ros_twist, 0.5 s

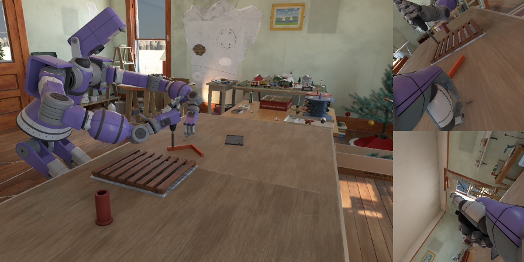R 614 -142 1009, -1 94 33, 99 -4 12, 0, tips 67 95 79, 21 34 77, 5 29 63, -11 28 59. L 619 101 782, 1 -4 -100, -1 100 -4, 0, tips 17 -35 106, 19 -58 108, 7 -43 74, -10 -41 66. Base. Camera 903 -1244 1237, -17 94 -29, 98 18 2

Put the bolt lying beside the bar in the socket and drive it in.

right_twist: {linear: {x: 0.000, y: 0.000, z: 0.000}, angular: {x: 0.00, y: 0.00, z: 0.00}}
right_gripper: {position: 0.000}
right_thumb: {thumb_x: 0.000, thumb_y: 0.000, thumb_z: 0.000}
right_index: {index_x: 0.000, index_y: 0.000, index_z: 0.000}
right_middle: {middle_x: 0.000, middle_y: 0.000, middle_z: 0.000}
right_ring: {ring_x: 0.000, ring_y: 0.000, ring_z: 0.000}
left_twist: {linear: {x: -0.032, y: -0.003, z: -0.041}, angular: {x: 0.01, y: 0.02, z: -0.15}}
left_gripper: {position: 0.000}
left_thumb: {thumb_x: 0.000, thumb_y: 0.000, thumb_z: 0.000}
left_index: {index_x: 0.000, index_y: 0.000, index_z: 0.000}
left_middle: {middle_x: 0.000, middle_y: 0.000, middle_z: 0.000}
left_ring: {ring_x: 0.000, ring_y: 0.000, ring_z: 0.000}
cmd_vel: {linear: {x: 0.000, y: 0.000}, angular: {z: 0.000}}
